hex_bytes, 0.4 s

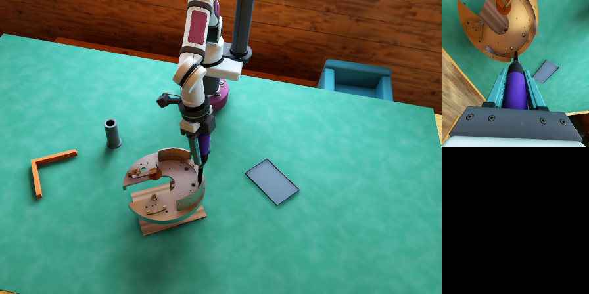R 12 806 630, 15 99 -7, 50 -1 86, 35. Camera 1042, 6 77 63, 100 -7 0

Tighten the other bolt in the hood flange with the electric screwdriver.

9839766798228007FBFFF
